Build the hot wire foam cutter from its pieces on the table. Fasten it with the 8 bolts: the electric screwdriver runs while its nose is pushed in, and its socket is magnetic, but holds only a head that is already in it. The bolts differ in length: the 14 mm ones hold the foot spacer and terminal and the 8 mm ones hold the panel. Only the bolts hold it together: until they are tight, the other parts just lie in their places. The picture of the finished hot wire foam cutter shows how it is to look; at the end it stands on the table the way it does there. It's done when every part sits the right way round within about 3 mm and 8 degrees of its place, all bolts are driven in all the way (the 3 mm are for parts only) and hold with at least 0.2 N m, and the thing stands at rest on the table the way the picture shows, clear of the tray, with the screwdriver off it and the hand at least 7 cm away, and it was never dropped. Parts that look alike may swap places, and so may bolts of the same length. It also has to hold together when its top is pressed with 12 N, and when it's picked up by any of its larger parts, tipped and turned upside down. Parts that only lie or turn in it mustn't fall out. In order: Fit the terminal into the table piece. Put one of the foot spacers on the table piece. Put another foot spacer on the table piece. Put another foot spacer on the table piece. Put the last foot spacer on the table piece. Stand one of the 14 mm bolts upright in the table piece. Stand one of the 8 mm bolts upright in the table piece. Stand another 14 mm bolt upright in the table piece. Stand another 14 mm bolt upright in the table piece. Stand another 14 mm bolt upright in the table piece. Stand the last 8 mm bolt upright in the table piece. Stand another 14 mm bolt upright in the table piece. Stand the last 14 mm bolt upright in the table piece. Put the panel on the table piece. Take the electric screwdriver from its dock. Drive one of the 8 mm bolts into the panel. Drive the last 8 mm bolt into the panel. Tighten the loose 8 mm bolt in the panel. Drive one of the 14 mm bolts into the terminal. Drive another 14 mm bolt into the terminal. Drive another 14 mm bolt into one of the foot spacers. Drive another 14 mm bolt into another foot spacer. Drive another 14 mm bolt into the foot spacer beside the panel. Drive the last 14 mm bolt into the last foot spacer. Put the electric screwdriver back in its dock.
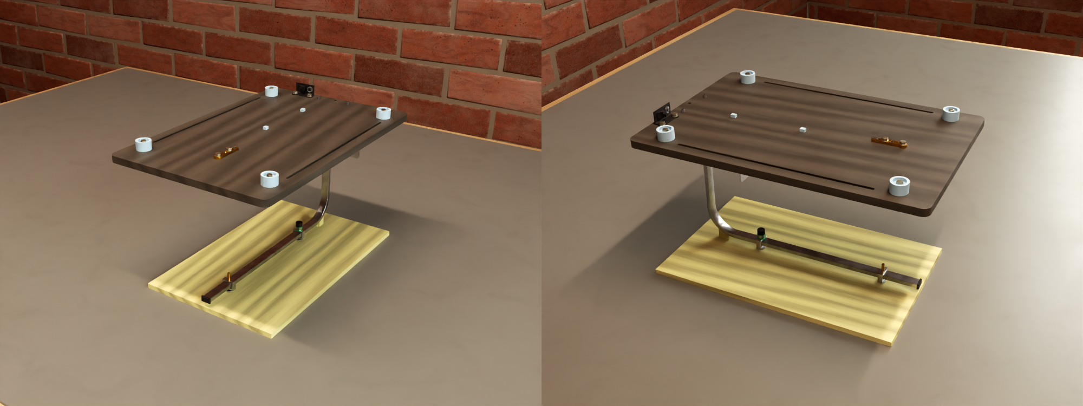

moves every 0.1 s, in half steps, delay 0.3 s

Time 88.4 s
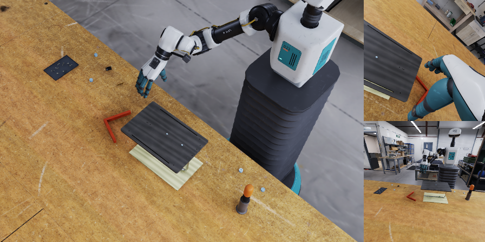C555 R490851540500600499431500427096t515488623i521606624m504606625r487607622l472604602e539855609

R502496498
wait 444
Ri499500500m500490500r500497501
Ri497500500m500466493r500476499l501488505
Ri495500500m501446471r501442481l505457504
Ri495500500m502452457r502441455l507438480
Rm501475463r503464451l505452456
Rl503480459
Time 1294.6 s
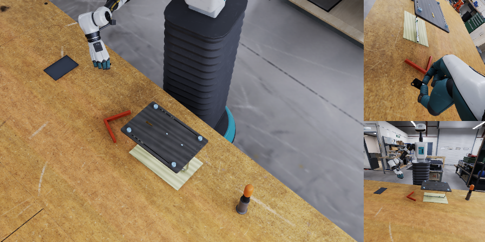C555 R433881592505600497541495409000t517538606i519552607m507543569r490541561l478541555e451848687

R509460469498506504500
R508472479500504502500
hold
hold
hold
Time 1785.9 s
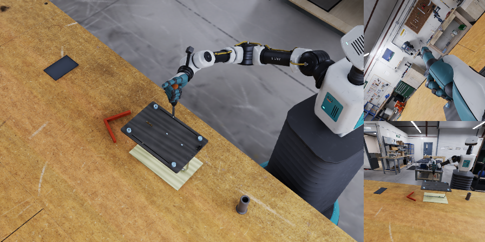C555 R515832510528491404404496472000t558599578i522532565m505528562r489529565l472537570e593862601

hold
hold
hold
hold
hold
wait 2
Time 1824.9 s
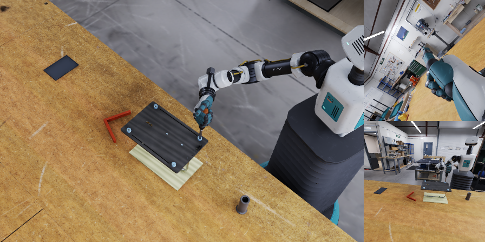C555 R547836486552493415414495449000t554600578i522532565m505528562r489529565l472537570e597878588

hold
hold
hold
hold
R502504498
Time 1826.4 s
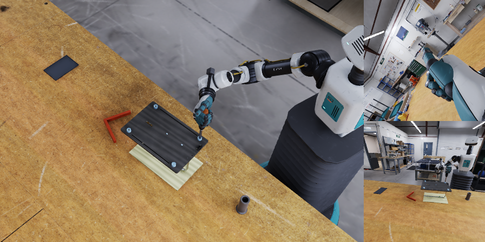C555 R547836486552493415414495449000t554600578i522532565m505528562r489529565l472537570e597879588

hold
hold
hold
R502504498
hold
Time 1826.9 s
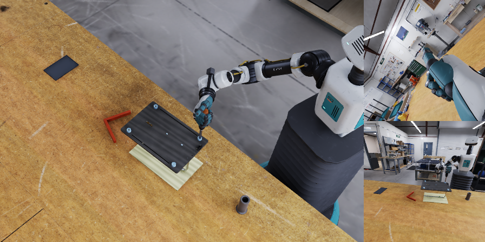C555 R547836486552493415414495449000t554600578i522532565m505528562r489529565l472537570e597879588

hold
hold
hold
hold
hold
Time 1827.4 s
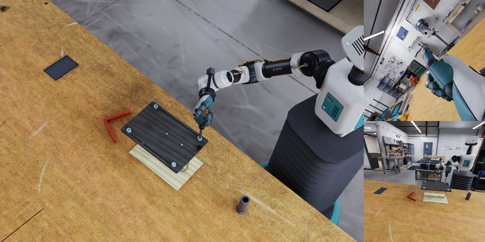C555 R547836486552493415414495449000t554600578i522532565m505528562r489529565l472537570e597879588

R502502498
R502496500498498496500
R502492502
R502492502498496498500
R504494500
R504494500500498498500
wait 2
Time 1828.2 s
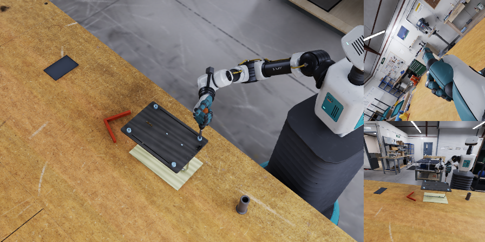C555 R547835487553492415415495447000t554600578i522532565m505528562r489529565l472537570e597878588

hold
hold
hold
R502494498
hold
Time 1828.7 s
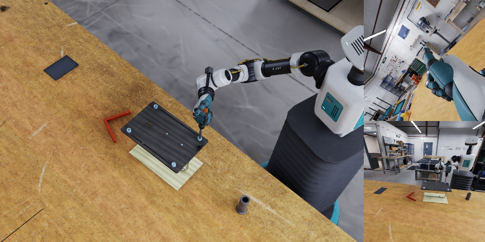C555 R547835487554491416416495447000t554600578i522532565m505528562r489529565l472537570e597877589

R502492500
hold
R504492500
R504492498
hold
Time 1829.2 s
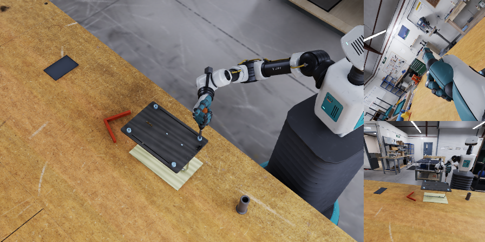C555 R546835487553491416416496447000t554600578i522532565m505528562r489529565l472537570e596877588

hold
hold
hold
hold
hold
hold
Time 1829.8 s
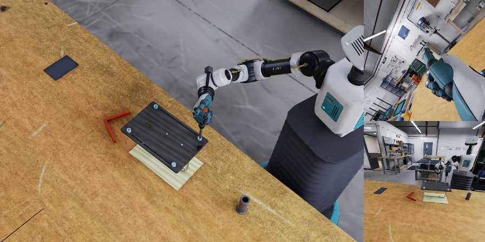C555 R546834487553491416415496447000t554600578i522532565m505528562r489529565l472537570e596877588

hold
hold
hold
R504494500
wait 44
R504492500
R504486500
R504482500
R496478498500502502500
R471472495498510504500
R445468492496520504500
R420470488494528505500
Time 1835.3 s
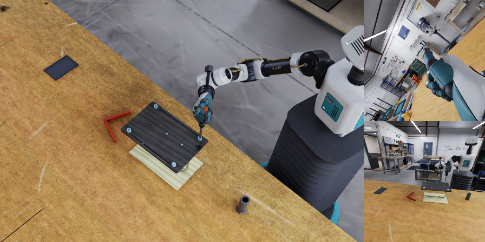C555 R547833487553491416415496447000t554600578i522532565m505528562r489529565l472537570e596876589

R408474486492532505500
R404484484494532503500
R404490484496532500500
R404494484498530500500
R402496482500528500500
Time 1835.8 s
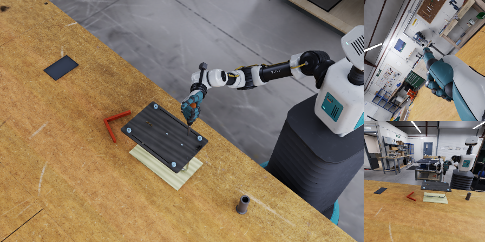C555 R531827485539489409408491462000t554600578i522532565m505528562r489529565l472537570e592879577

R400502482502524498500
R400506482504522496500
R400510484506520495500
R410512485508518495500
R430514487508514497500
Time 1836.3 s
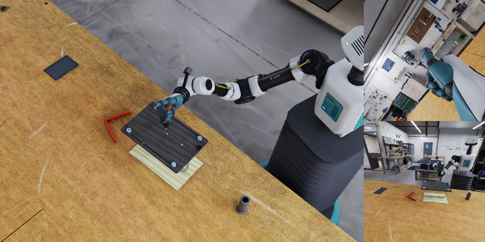C555 R504827481517487402402491484000t554600578i522532565m505528562r489529565l472537570e586876558

R451514491506510497500
R469512495506506497500
R482510498
R492508499
R498506498502502500500
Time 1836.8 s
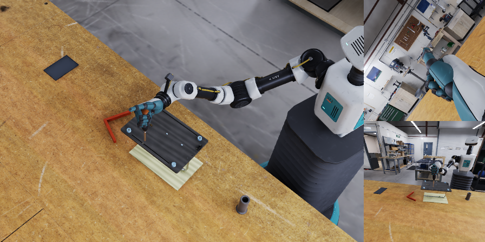C555 R483831477504490401400495496000t554600578i522532565m505528562r489529565l472537570e580866546

R502502500
R504498500502502500500
hold
hold
hold
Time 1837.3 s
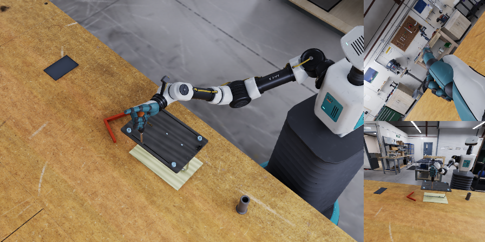C555 R479834477502492400400496498000t554600578i522532565m505528562r489529565l472537570e579864545

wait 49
R506498497
R508502495
R508506495
R506506497
R504506500
R504508500
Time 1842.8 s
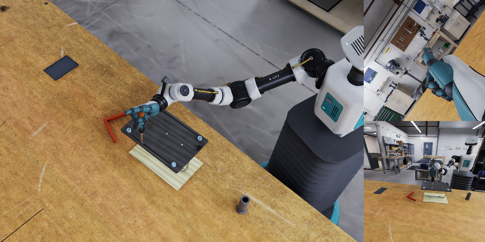C555 R480835477502492400400496498000t554600578i522532565m505528562r489529565l472537570e579865544

R504510500
hold
R502508498
R502508498
hold
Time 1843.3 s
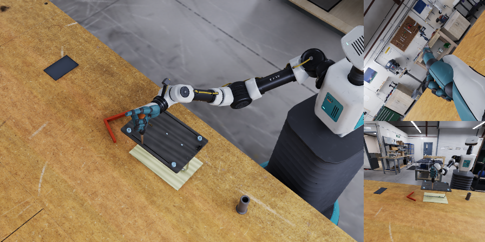C555 R480837477502492400400495498000t554600578i522532565m505528562r489529565l472537570e580866544

R504504498
R504506496
hold
hold
hold
